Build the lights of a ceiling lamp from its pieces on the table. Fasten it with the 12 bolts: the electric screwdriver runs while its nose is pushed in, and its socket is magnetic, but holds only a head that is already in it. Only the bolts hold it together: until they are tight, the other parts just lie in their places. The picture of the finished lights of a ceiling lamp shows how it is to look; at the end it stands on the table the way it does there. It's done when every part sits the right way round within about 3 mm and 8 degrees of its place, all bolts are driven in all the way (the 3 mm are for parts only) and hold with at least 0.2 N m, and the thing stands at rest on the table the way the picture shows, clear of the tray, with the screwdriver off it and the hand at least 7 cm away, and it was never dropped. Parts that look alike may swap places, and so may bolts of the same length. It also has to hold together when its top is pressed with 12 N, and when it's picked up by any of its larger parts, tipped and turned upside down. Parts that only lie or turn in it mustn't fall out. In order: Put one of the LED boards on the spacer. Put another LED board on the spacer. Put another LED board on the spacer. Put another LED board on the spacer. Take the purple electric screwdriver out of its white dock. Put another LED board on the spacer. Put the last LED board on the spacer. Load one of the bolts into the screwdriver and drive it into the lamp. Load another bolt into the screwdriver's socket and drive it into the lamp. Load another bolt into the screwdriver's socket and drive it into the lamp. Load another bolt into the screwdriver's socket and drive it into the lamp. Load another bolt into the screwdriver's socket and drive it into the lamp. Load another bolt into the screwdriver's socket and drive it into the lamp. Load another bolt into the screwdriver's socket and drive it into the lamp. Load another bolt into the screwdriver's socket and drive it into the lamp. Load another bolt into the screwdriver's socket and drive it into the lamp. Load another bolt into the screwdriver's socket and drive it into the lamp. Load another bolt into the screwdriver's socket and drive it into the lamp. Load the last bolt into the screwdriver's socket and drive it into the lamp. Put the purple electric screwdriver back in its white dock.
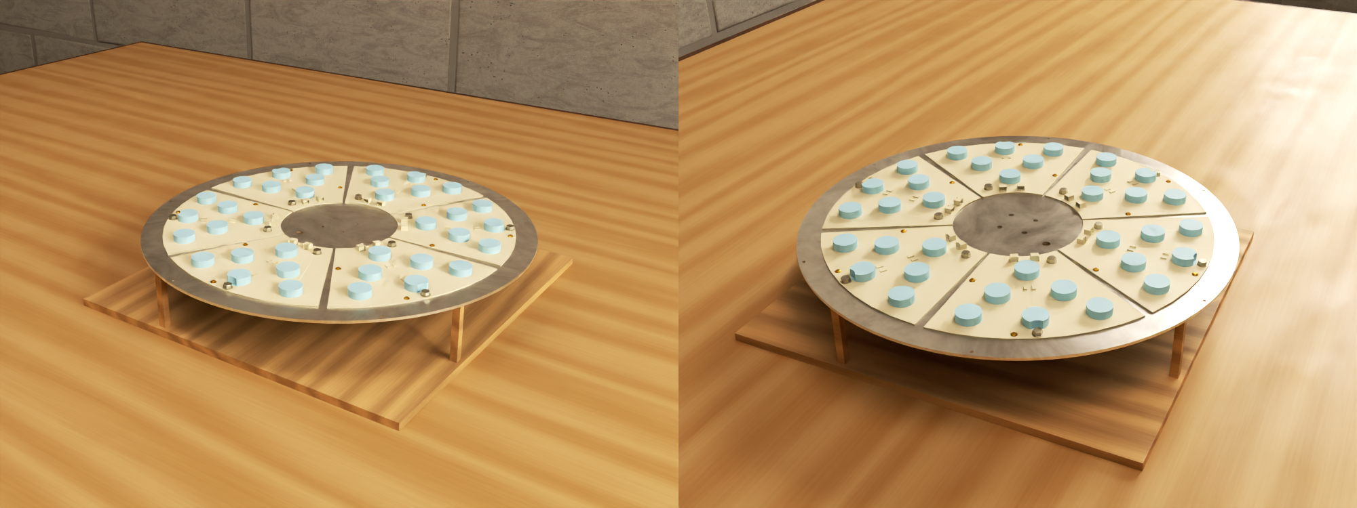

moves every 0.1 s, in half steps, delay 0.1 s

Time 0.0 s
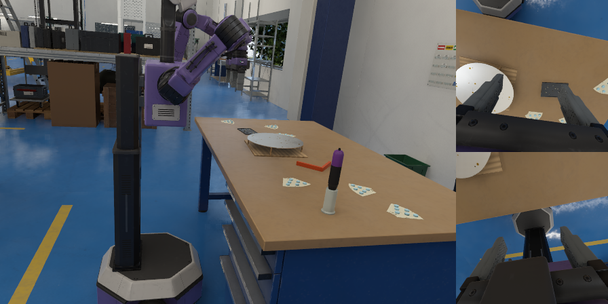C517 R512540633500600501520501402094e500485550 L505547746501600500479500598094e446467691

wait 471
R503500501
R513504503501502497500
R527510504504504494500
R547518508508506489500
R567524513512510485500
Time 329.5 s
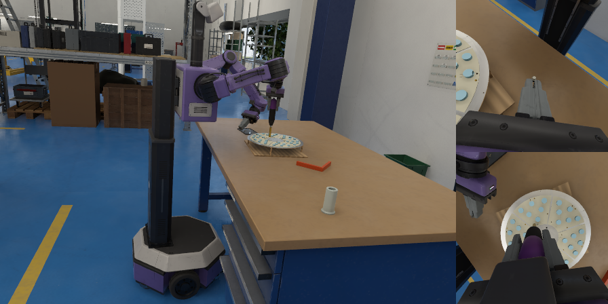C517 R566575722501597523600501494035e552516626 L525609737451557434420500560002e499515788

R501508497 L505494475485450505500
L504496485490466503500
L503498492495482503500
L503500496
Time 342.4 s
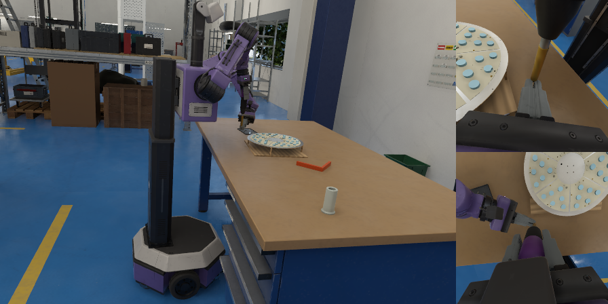C517 R529564733522597507525501403035e518482650 L527608732473548417405500531012e491517796

hold
hold
L501500506
L506502517
R502492499 L512506537505506497500
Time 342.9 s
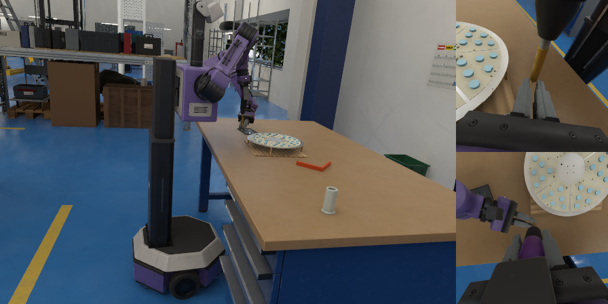C517 R529564733522597507525501403035e518482650 L527608732473548416405500530011e491517796

R504482498 L519510560514518493503
R523480493 L523514578529534486500
R553486485e526508480 L530516590545550478497
R589498476 L533518597555560468500
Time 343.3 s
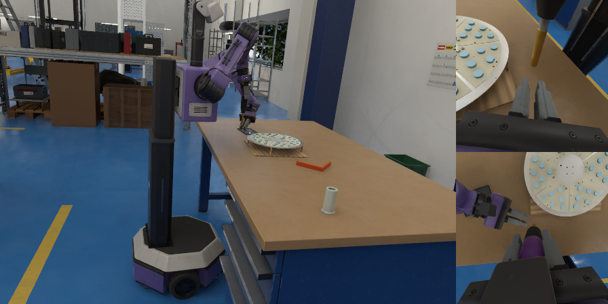C517 R530563733522597507525501403035e518482650 L529609739470553421407501536014e492517795

R617508466 L537520600561568461500
R637512460 L540520603560570454500
R643510460e562534467 L543518604557572449500
R648510461 L546514605552574443500
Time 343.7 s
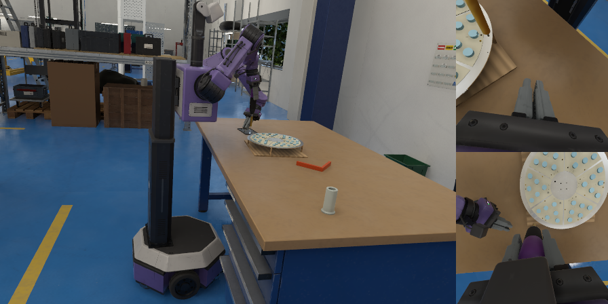C517 R548564729522597507525502403035e527486644 L534613756461581456426502568008e497508784

R650512460 L549510603545574437500
R650512460e556546478 L552508599538574434500e466454495
R646510460 L553508597532574430500
R622516466 L556506593527574428500
